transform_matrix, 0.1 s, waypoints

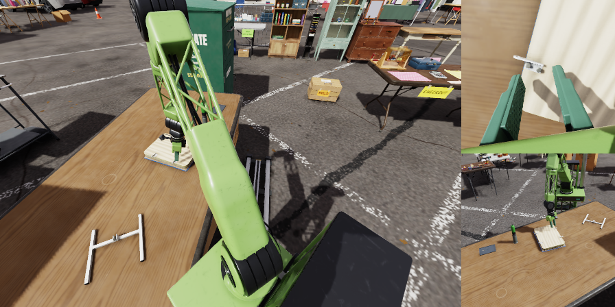R 713 -121 65, 11 20 -97, 83 -56 -1, 36. Base. Camera -1 138 790, 51 -49 -71, -70 -72 0
matrix: 0.548 0.829 0.115 0.713 0.806 -0.559 0.195 -0.121 0.226 -0.015 -0.974 0.065; gripper: 0.036
base: 0.000 0.000 0.000

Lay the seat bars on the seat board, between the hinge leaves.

matrix: 0.594 0.797 0.107 0.713 0.774 -0.603 0.195 -0.115 0.220 -0.033 -0.975 0.068
